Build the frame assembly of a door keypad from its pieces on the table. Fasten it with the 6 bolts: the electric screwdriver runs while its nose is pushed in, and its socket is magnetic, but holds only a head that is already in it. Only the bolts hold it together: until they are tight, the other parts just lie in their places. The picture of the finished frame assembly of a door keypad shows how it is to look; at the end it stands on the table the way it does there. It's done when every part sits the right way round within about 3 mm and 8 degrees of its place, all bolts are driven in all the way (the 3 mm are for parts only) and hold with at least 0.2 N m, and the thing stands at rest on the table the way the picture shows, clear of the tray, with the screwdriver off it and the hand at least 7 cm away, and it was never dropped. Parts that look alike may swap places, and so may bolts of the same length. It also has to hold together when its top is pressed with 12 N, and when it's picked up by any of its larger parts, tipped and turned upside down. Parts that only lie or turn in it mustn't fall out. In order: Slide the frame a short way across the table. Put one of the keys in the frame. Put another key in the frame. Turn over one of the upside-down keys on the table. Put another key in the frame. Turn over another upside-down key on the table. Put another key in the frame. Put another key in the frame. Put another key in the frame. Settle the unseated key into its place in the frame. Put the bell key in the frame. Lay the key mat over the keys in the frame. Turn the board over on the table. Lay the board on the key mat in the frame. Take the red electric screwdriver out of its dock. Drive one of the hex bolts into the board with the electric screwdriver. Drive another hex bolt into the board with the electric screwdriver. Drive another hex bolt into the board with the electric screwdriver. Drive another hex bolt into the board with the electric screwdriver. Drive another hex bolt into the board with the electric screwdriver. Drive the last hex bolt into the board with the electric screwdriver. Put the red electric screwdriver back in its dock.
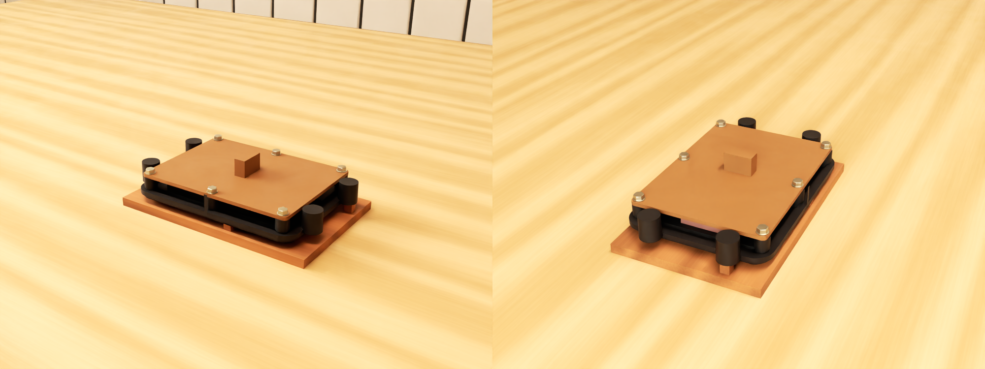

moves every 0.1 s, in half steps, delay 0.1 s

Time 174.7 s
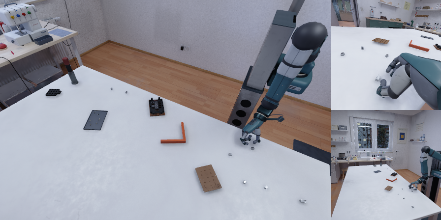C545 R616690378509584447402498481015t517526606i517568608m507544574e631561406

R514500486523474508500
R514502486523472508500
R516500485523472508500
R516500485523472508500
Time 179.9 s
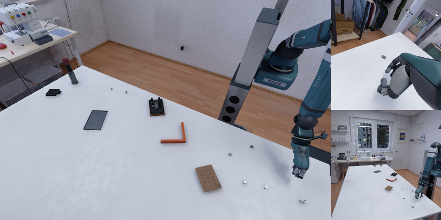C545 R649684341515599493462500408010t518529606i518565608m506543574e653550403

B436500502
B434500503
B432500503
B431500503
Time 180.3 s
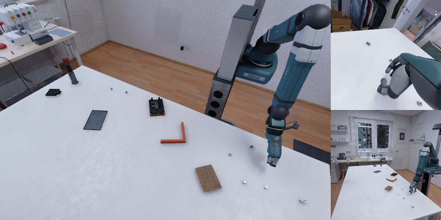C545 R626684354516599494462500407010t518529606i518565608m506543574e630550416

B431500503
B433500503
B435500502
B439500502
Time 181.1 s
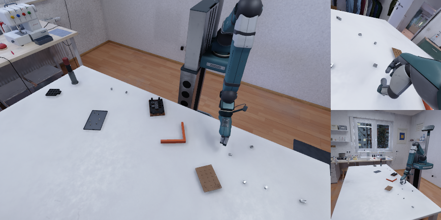C545 R579684380516599494463500407010t518529606i518565608m506543574e583550442

B473500501
B482500500
R498500501 B491500500
hold
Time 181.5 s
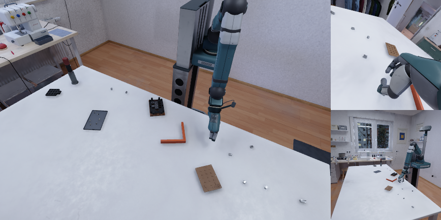C545 R569684386516599494464500407010t518529606i518565608m506543574e572550448

hold
R497500499
hold
hold
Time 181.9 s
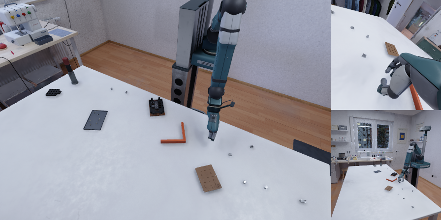C545 R568684386515599494464500407010t518529606i518565608m506543574e571550449

hold
hold
hold
R503500501
hold
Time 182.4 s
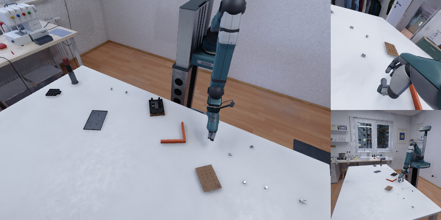C545 R568684386515599494464500407010t518529606i518565608m506543574e571550448

R497500499
R497500499
hold
hold
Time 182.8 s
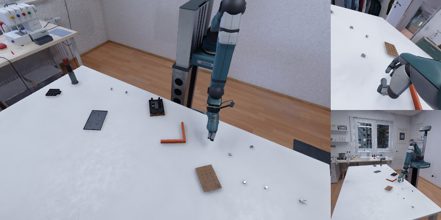C545 R568684386515599494464500407010t518529606i518565608m506543574e571550448

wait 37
R503500497
R519504482500496500500
R536508466500490500500
R551510454500488500500
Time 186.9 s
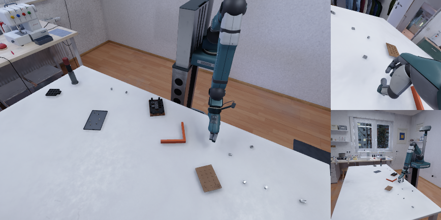C545 R570685384516599494466500406010t518529606i518565608m506543574e572551448

R564510447500486500500
R572512446500484500500
R577512447500484500500
R580512452499486498500
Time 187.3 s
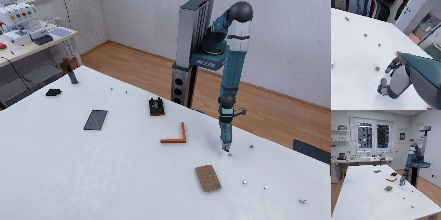C545 R584687372516599497476501403010t518529606i518565608m506543574e579556443

R581512458497486499500
R578510461498486501500
R571508466500488500500
R557506475500490500500
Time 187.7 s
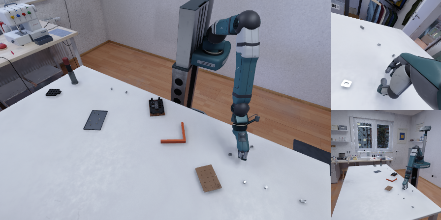C545 R601690363516599498487500401010t518529606i518565608m506543574e587563440

R541504483
R523502492497498499500
hold
R501500502500500500500
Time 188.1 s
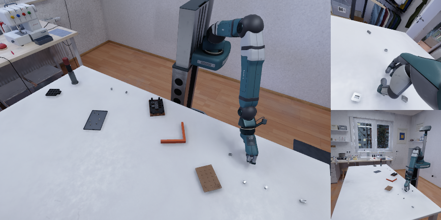C545 R608690360517599498491500400010t518529606i518565608m506543574e591566438

R501500502
hold
hold
R500500500
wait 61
R507500512500498500500
R519500536501494502500
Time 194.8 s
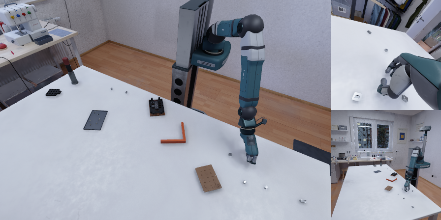C545 R608691360517599498491500400010t518529606i518565608m506543574e592566438

R530498553499488503500
R534498564499486504500
R531500561501488504500
R528498549501490502500
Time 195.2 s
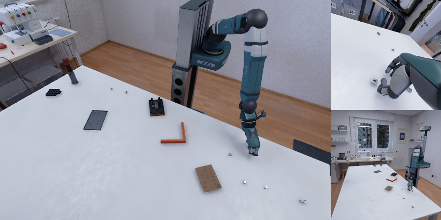C545 R614690372514599499500500400010t518529606i518565608m506543574e595562441

R520498533501494502500
hold
hold
hold
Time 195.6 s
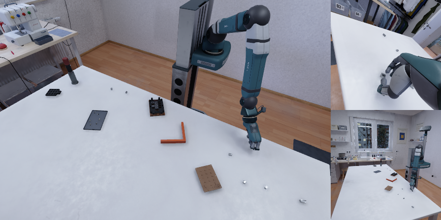C545 R617690378514599500503500400010t518529606i518565608m506543574e597559443

R501500502500500500500
hold
R500500500
hold
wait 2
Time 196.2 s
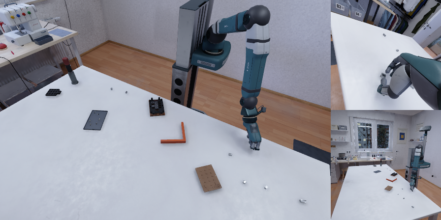C545 R617690378514599500503500400010t518529606i518565608m506543574e597559443

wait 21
R502504493
R503512484
R502516487
R500514494
R501508497
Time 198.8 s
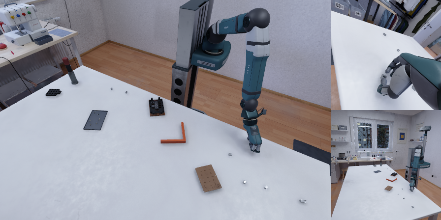C545 R617692376514599500503500400010t518529606i518565608m506543574e597561442

hold
hold
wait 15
Rt500505500i501495500
hold
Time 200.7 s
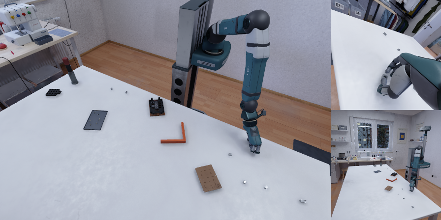C545 R618693376514599500503500400010t518529606i518565608m506543574e598562441

Ri500495500
Ri500495500
Rt500501500i500495500
Rt500502500i501495500
